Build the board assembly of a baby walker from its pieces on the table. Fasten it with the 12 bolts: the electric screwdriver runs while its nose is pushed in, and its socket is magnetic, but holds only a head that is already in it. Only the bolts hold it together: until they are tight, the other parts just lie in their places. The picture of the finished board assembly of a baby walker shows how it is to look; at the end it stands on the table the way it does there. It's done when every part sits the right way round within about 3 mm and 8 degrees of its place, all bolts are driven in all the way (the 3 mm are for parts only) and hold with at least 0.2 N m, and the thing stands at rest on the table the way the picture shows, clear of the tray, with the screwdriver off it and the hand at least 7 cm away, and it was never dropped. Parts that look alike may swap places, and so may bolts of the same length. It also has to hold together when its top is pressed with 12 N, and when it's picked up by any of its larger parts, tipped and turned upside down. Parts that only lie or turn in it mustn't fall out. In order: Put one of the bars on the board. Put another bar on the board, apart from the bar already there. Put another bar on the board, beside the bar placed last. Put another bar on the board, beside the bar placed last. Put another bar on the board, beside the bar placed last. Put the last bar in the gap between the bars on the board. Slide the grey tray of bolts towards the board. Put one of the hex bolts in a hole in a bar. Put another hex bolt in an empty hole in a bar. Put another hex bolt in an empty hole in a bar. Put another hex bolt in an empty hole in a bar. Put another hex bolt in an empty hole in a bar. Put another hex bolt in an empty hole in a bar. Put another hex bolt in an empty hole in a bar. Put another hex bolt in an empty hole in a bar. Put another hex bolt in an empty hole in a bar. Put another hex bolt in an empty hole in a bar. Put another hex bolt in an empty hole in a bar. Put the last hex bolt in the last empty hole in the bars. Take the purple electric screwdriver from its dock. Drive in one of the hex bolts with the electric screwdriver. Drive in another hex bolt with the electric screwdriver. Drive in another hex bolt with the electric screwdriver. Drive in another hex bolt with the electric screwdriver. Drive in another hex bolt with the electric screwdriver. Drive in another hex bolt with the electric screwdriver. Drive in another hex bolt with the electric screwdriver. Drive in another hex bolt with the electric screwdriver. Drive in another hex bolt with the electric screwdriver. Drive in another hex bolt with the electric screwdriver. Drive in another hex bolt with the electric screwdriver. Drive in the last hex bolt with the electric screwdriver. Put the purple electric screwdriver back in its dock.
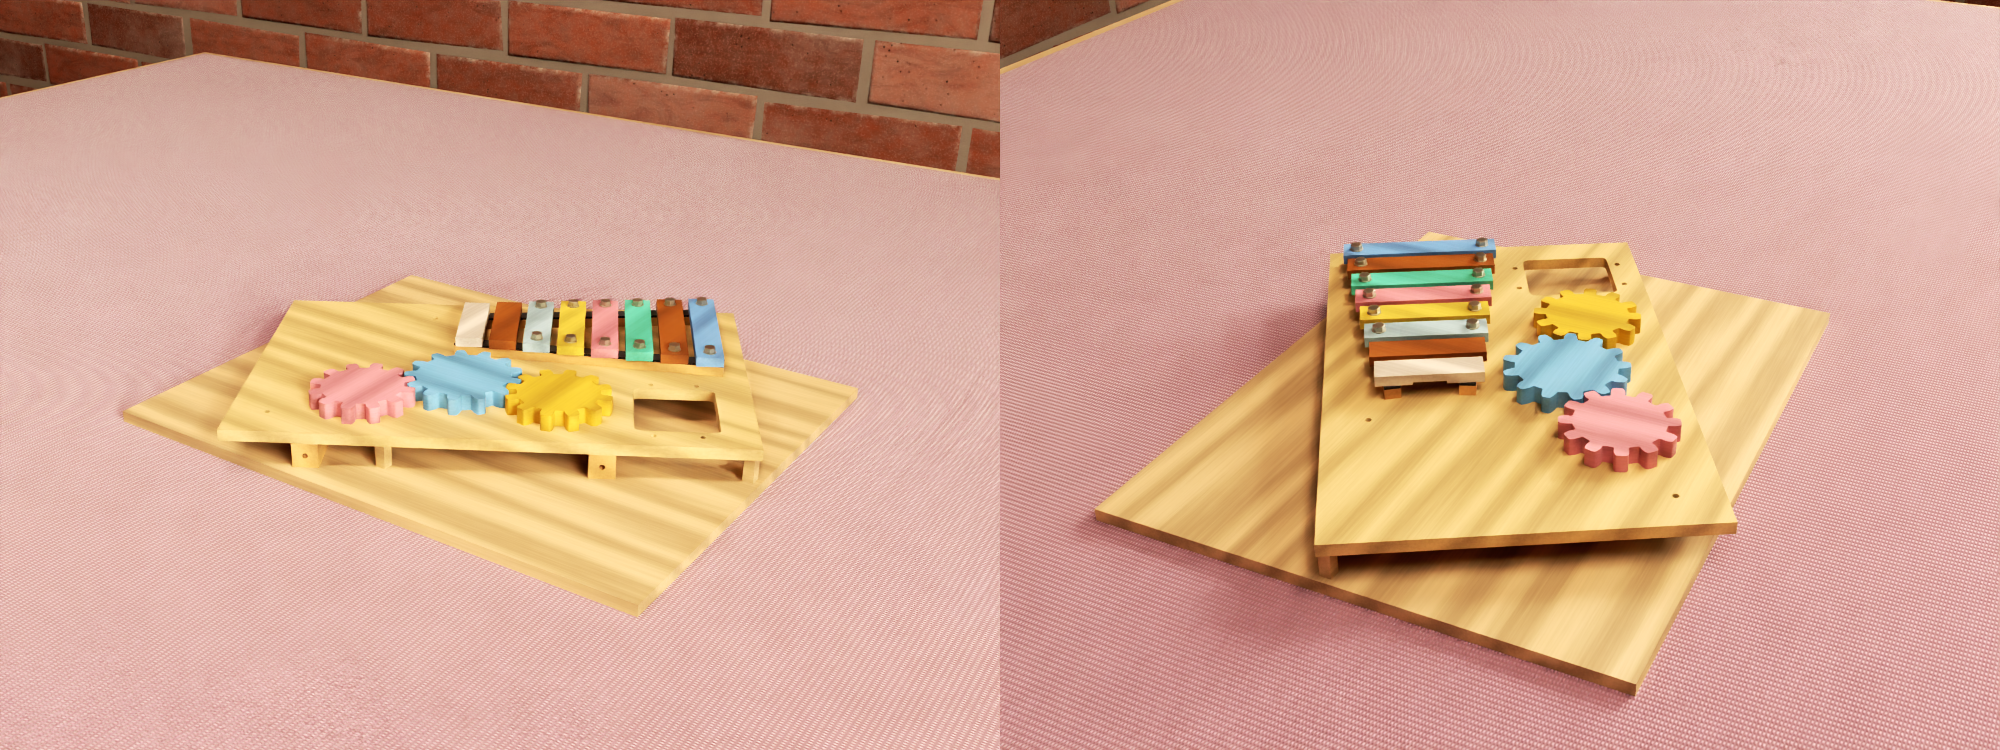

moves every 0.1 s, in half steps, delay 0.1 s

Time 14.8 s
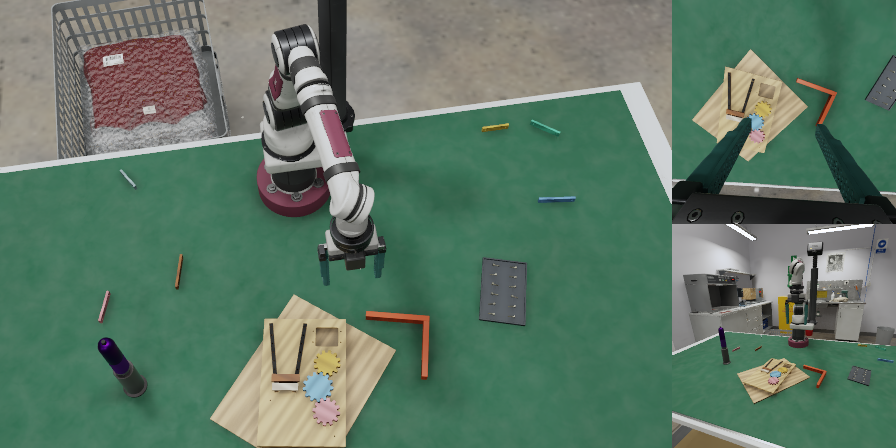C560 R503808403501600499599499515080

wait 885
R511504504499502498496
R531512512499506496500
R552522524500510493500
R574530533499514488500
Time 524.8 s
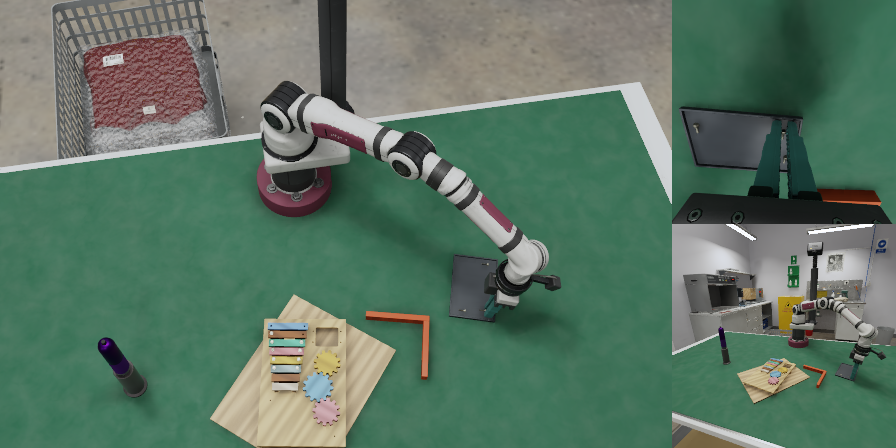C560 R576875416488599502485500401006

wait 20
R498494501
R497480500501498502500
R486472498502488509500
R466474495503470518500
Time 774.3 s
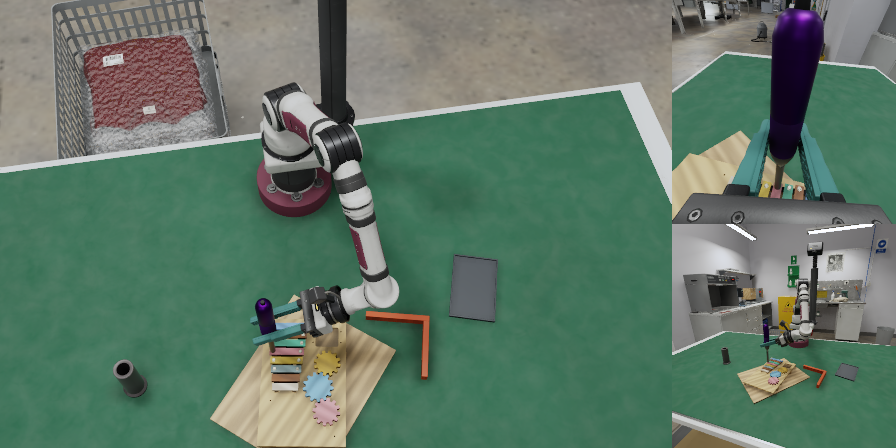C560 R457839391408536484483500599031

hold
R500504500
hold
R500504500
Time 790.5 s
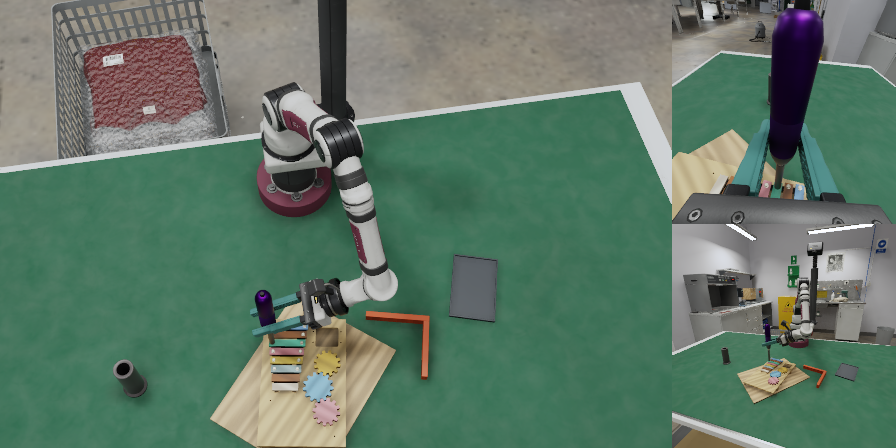C560 R456839395408535485484500599031

R500506500
hold
hold
hold
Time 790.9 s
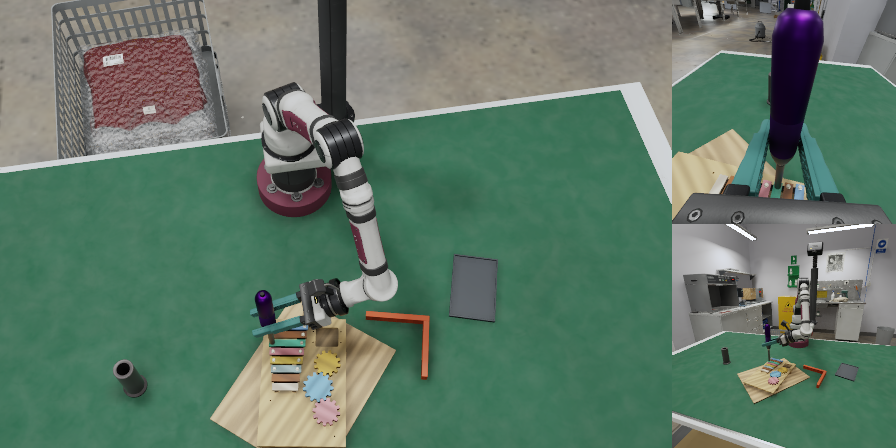C560 R456840395408535485484500599031

hold
hold
hold
hold
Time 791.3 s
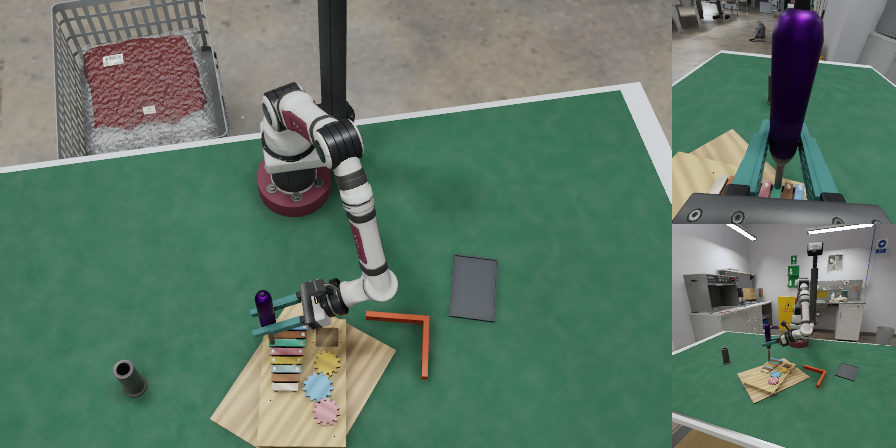C560 R456840395408535485484500599031

R500506500
hold
hold
hold
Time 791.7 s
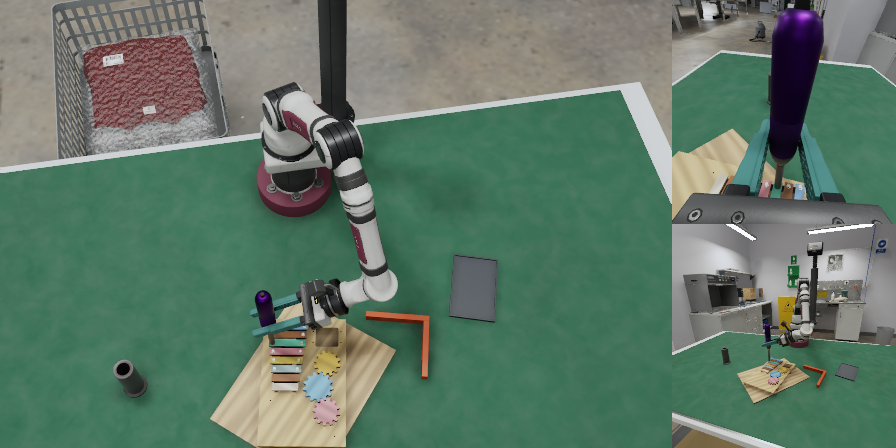C560 R456840395408535485484500599031

hold
hold
hold
R500506500
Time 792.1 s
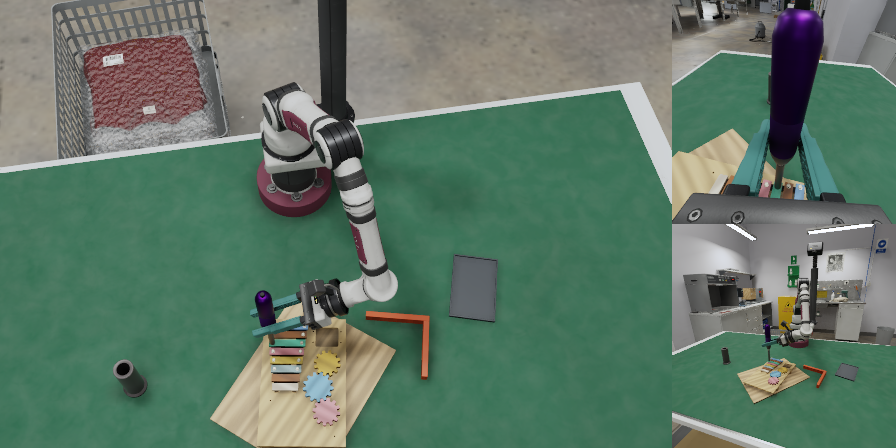C560 R456840395408535485484500599031

hold
hold
hold
hold
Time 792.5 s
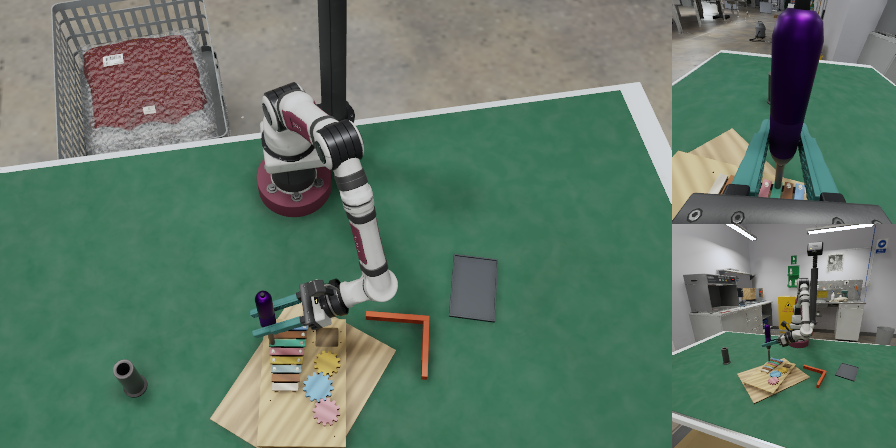C560 R456840395408535485484500599031

hold
R500506500
hold
R500500500500500500500
hold
hold
R500502500
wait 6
R500502500500494500500
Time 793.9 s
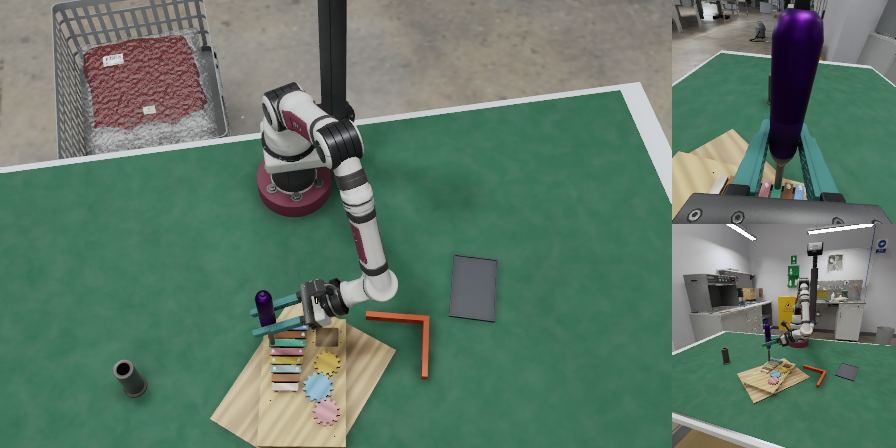C560 R456840395408535485484500599031

R500500497500490500500
hold
R500500500
R500498500
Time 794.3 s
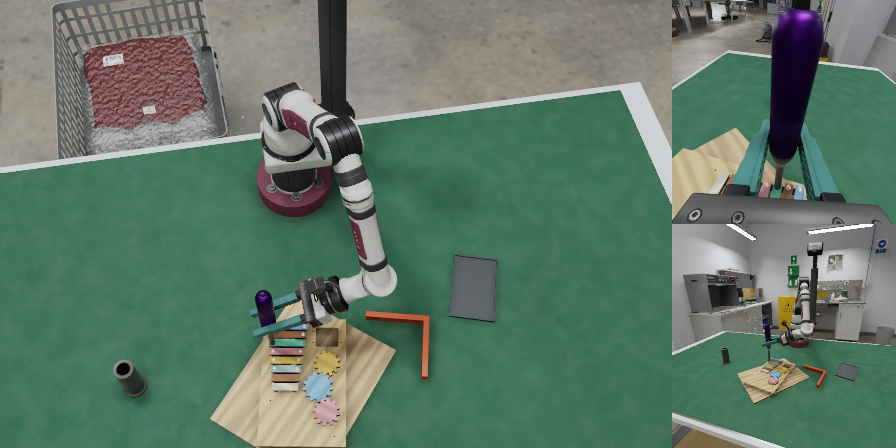C560 R456839395408535481480500598031

R500496500
R500492500
R500490500
hold
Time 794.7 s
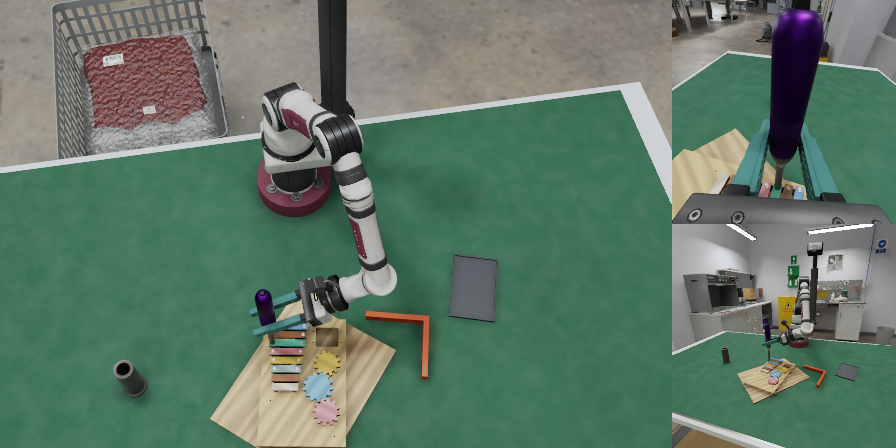C560 R456838395408535481480500598031

hold
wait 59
R501494504
R499486513500504500500
R499488518499506498500
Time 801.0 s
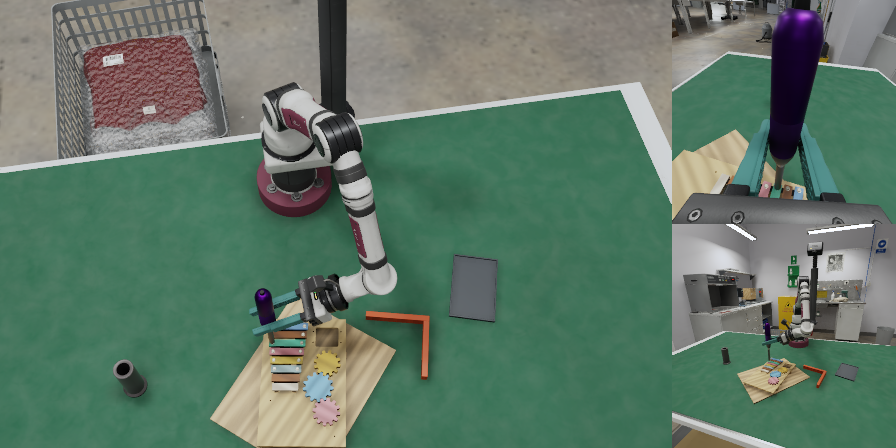C560 R456838395408535481480500598031

R497500522499506498500
R497506517500504500500
R499502508
hold
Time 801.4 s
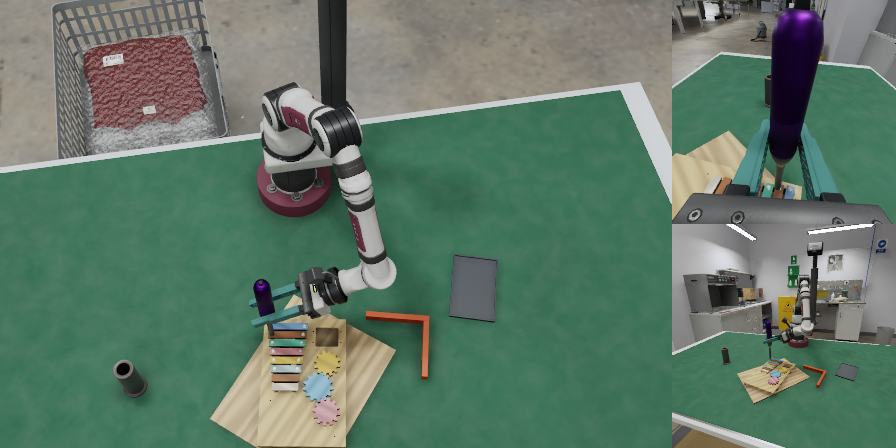C560 R456837399408536484483501599031

hold
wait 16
R502498499
R502498499500498500500
hold
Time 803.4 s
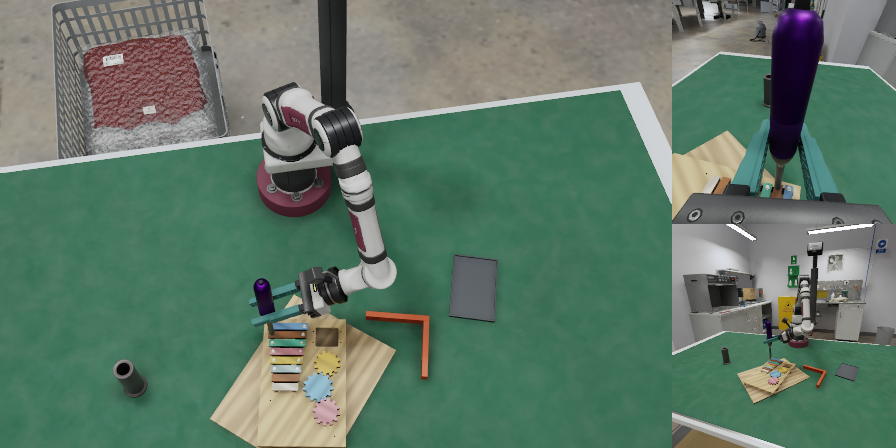C560 R456837399408536484483500599031

hold
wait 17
R500500500
R500504500
R500506500
